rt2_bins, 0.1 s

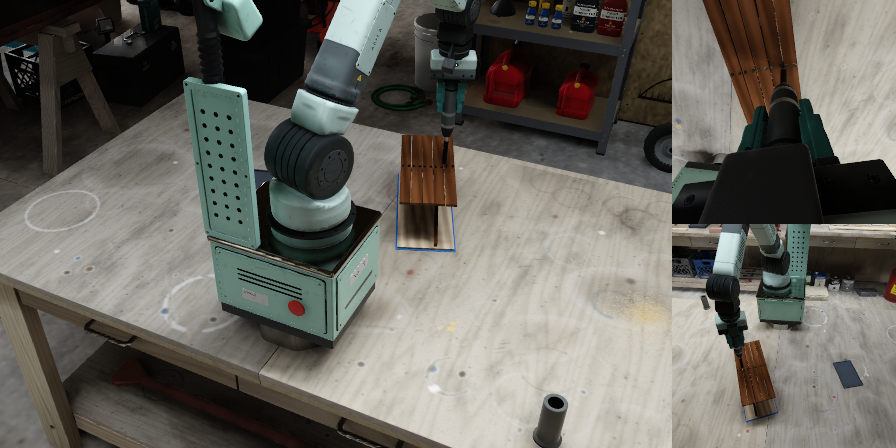R 476 -124 288, 1 0 -100, 38 -93 0, 31. Camera -928 -554 1003, 72 37 -58, 45 -89 -1

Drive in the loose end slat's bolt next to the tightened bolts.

0 128 124 127 128 128 128 198
